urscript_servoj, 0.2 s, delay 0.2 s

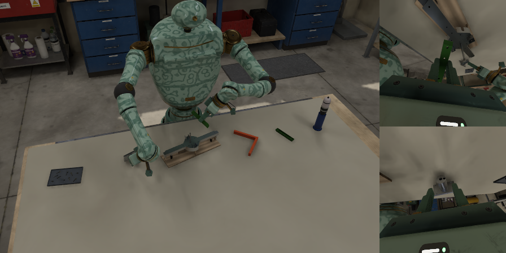R joints 101 27 -128 51 -111 125 -48, 511 -359 54, -59 -25 -77, 38 -92 0, 45. L joints 75 24 -62 105 120 -98 -25, 436 -17 165, -19 -55 -82, 80 -57 19, 17. Torso joints 248. Base. Camera 1555 -384 1159, -72 20 -66, 26 96 0
servoj([1.7602, 0.4630, -2.2363, 0.8899, -1.9382, 2.1858, -0.8424]) # right
rq_move(150) # right
servoj([1.3013, 0.4247, -1.0870, 1.8408, 2.1000, -1.7147, -0.4447]) # left
rq_move(215) # left
set_torso([0.248])
set_base([0.000, 0.000, 0.0000])

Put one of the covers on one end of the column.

servoj([1.7591, 0.4628, -2.2360, 0.8894, -1.9379, 2.1851, -0.8427]) # right
servoj([1.3303, 0.3518, -1.1167, 1.7894, 2.1135, -1.9237, -0.9223]) # left
rq_move(254) # left
set_base([0.000, 0.000, -0.0002])
